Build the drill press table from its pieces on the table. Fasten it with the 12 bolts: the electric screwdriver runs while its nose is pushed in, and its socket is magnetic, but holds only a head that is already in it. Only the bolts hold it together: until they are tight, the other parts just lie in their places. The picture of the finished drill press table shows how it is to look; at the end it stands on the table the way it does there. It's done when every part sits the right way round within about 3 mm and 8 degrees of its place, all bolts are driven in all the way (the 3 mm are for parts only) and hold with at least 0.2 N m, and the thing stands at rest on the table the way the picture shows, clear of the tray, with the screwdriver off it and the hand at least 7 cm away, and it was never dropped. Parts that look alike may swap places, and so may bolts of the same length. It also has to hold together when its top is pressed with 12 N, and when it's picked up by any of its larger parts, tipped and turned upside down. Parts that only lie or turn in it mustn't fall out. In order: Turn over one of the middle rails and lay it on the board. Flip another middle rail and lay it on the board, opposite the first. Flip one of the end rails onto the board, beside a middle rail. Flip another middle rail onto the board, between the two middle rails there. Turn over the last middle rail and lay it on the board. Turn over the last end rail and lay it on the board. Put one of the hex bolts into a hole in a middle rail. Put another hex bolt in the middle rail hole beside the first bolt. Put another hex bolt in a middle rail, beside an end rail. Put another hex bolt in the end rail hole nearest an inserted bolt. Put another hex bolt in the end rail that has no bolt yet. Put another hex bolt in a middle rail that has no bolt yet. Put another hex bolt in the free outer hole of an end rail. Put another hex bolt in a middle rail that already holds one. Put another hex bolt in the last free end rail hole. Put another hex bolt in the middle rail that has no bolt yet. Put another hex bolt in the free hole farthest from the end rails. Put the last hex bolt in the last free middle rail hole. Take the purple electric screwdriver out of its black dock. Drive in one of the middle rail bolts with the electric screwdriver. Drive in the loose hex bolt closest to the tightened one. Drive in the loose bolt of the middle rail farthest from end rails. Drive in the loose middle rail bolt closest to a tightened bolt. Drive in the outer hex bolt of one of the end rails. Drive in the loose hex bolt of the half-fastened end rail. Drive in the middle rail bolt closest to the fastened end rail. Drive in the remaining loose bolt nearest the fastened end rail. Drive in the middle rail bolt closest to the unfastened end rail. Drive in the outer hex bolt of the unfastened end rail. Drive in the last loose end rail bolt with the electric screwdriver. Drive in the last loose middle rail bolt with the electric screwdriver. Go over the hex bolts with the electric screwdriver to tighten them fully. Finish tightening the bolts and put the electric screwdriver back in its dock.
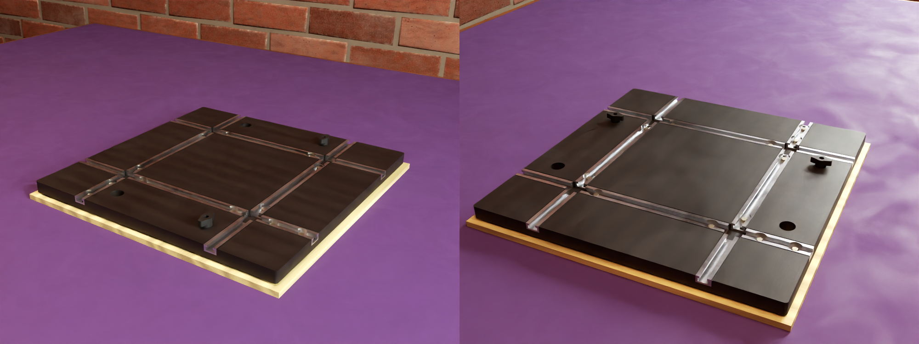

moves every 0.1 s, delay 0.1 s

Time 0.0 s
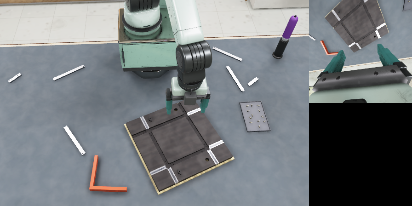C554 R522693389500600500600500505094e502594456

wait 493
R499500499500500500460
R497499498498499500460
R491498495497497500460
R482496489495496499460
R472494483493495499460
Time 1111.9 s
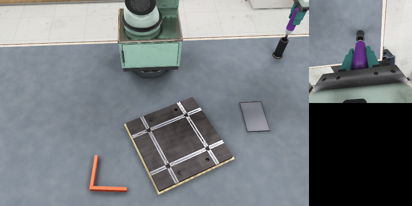C554 R649716519500600500491500600034e571637505

R500508499
hold
R499500500
hold
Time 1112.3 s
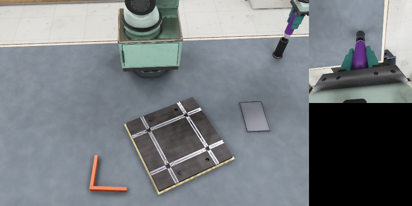C554 R649719518500600500491500600034e572637505

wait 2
R500500500
R500502500
R500504500
R500506500
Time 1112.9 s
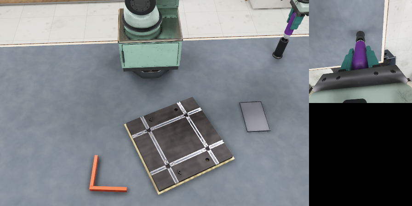C554 R649720518500600500491500600034e572638505

R500507500
R500507500
R500506500
R500504500
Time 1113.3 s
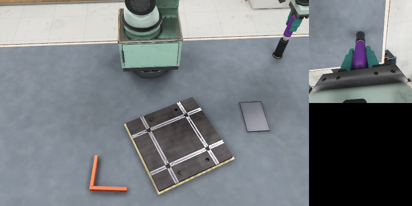C554 R649723518500600500491500600034e573639505

R500502500
R501501500
hold
R501500500
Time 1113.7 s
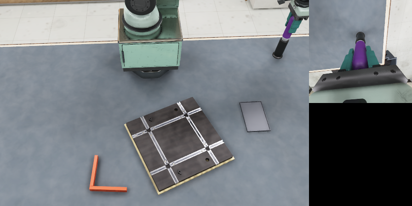C554 R649724518499600500491500600034e573640505

hold
hold
R501501500500500499530
hold
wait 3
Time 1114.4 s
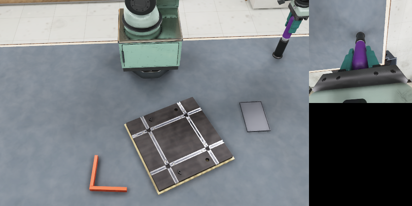C554 R649724518499600500491500600034e573640505

hold
hold
hold
hold
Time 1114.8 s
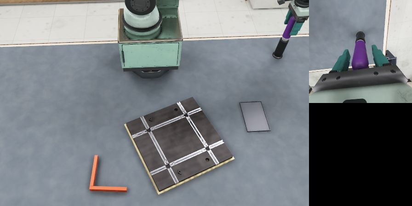C554 R649724518500600500491500600064e573640505

R500495500
R500488500
R500476500
R500466500
R500459500
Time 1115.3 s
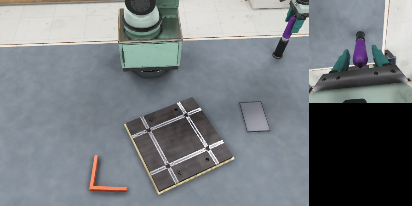C554 R649717518500600500491500600064e571635505

R499459501
R500460501
R501466501
R501475500
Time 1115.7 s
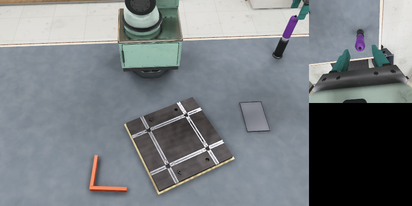C554 R649699519500600500491500600064e569630505

R499485500
R499493500
R500498500
hold
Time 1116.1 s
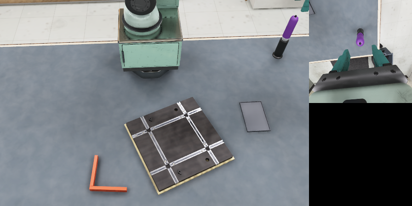C554 R649693519500600500491500600064e568630506

R500500500
hold
hold
hold
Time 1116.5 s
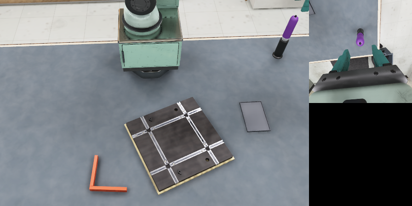C554 R649693519500600500491500600064e568630506

hold
hold
hold
hold
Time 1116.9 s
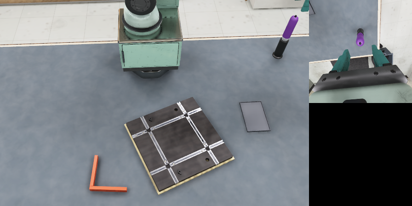C554 R649693519500600500491500600064e568630506

done
